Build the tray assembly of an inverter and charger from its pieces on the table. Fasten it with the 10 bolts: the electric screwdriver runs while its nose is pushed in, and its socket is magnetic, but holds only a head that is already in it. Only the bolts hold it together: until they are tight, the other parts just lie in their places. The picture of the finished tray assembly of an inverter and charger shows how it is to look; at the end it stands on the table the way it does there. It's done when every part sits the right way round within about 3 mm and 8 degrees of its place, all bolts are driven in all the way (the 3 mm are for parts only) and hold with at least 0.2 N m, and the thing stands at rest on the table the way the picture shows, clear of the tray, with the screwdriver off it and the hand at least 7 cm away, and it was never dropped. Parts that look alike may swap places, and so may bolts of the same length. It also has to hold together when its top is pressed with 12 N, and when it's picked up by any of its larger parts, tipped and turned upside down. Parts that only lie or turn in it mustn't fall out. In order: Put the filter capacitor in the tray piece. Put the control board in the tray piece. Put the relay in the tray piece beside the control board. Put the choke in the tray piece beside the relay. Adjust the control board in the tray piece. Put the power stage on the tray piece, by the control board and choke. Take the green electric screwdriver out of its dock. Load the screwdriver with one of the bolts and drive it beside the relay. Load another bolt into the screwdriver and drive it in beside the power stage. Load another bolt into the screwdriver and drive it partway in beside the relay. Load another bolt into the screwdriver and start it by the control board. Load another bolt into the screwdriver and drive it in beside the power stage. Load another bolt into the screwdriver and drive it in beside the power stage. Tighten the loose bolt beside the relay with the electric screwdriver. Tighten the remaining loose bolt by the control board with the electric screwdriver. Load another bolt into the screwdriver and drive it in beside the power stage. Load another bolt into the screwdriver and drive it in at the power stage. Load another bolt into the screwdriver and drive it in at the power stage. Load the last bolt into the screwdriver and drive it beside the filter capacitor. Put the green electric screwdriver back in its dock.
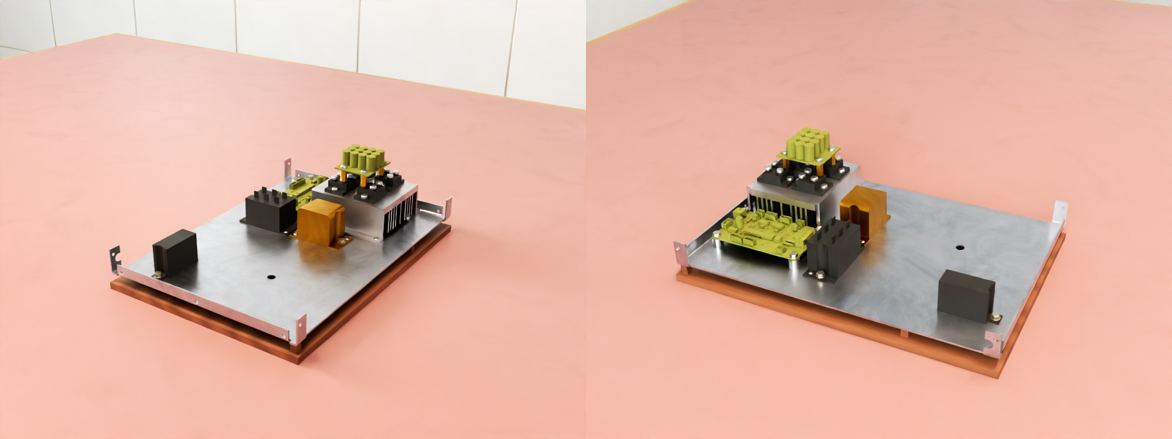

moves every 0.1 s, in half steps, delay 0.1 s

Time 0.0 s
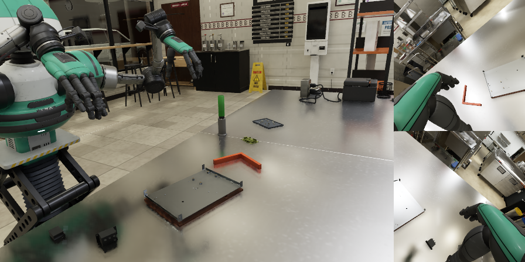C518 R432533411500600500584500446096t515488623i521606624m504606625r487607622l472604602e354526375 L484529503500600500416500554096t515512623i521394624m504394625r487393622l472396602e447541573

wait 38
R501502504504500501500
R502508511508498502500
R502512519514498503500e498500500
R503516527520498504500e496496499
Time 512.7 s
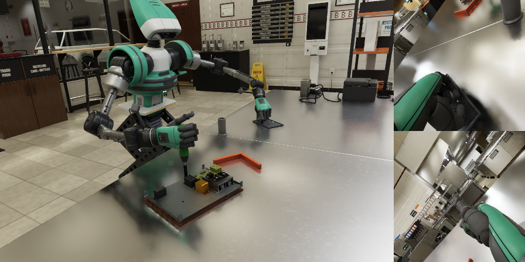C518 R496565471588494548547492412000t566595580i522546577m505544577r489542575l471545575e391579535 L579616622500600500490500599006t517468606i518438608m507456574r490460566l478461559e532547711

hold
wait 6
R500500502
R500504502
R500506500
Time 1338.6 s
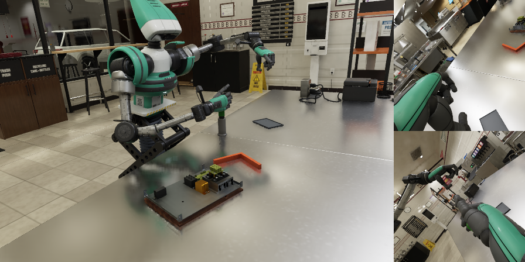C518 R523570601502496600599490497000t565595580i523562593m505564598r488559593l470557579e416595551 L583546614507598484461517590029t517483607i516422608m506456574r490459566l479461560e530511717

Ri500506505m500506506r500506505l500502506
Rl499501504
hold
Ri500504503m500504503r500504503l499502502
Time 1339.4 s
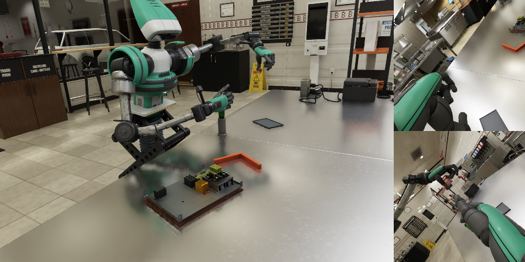C518 R523570601502496600599490497000t565595580i523574602m505577608r487572603l469563588e416595551 L583546614507598484461517590029t517483607i516422608m506456574r490459566l479461560e530511717

R500498500i500505502m500506503r500506503l500504503
R498498498r500504502
R499496494i500503501m500503501r500503501l500503501
R502494490
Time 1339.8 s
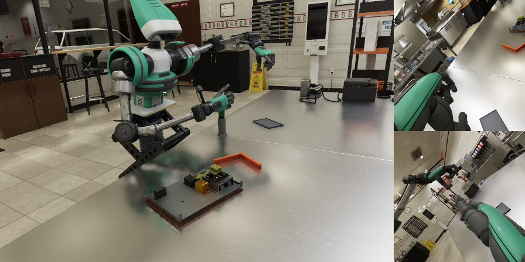C518 R523570601502496600599490497000t565595580i523579604m505583611r487577605l469567591e416595551 L583546614507598484461517590029t517483607i516422608m506456574r490459566l479461560e530511717

R506490481
R508490471
R511494457
R513498447
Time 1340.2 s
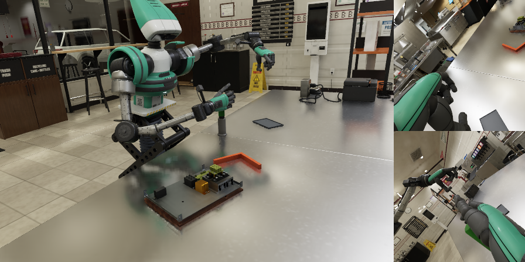C518 R524568596502495600599490497000t565595580i523580605m505584611r487578605l469569591e417594549 L583546615507598484461517590029t517483607i516422608m506456574r490459566l479461560e530511717

R513500435
R515500426
R515500417
R515500415
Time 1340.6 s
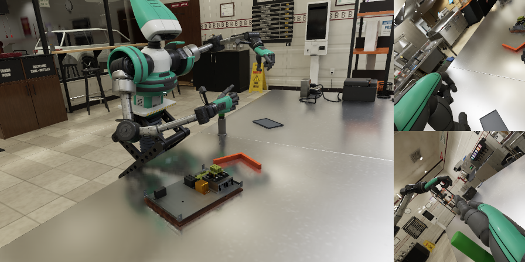C518 R528568580502495600599490497000t565595580i523580605m505584611r487578605l469569591e421592545 L583546614507598484461517590029t517483607i516422608m506456574r490459566l479461560e530511717

R513502427
R509502447
R504500472
R500498490
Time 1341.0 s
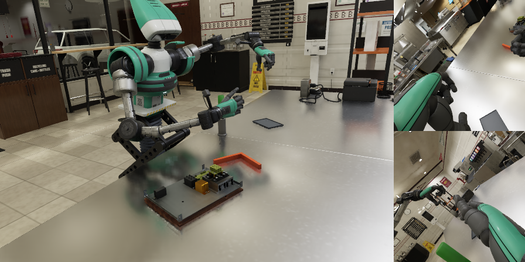C518 R530568568502495600599490497000t565595580i523580605m505584611r487578605l469569591e425589542 L583546614507598484461517590029t517483607i516422608m506456574r490459566l479461560e530511717

hold
R500500500
hold
hold
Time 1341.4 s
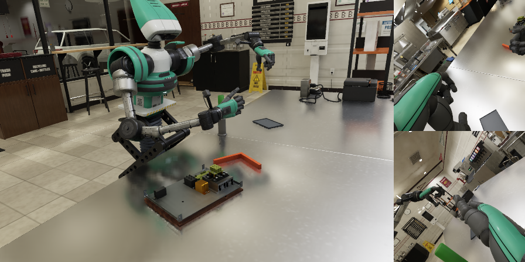C518 R530568568502495600599490497000t565595580i523580605m505584611r487578605l469569591e425589542 L583546615507598484461517590029t517483607i516422608m506456574r490459566l479461560e530511717

hold
hold
hold
hold
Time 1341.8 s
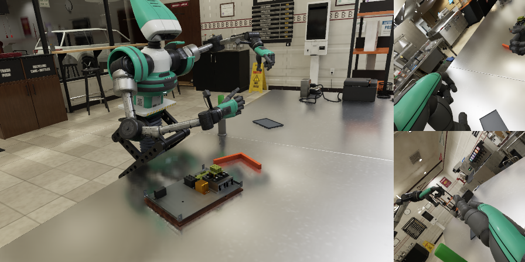C518 R530568568502495600599490497000t565595580i523580605m505584611r487578605l469569591e425589542 L583546614507598484461517590029t517483607i516422608m506456574r490459566l479461560e530511717

hold
hold
hold
hold
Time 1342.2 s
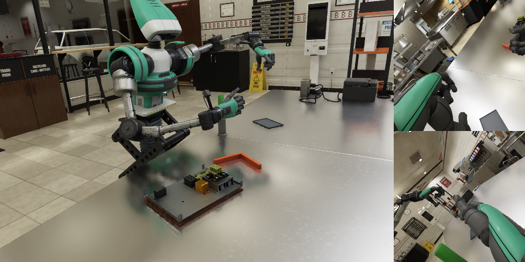C518 R530568568502495600599490497000t565595580i523580605m505584611r487578605l469569591e425589542 L583546614507598484461517590029t517483607i516422608m506456574r490459566l479461560e530511717

done
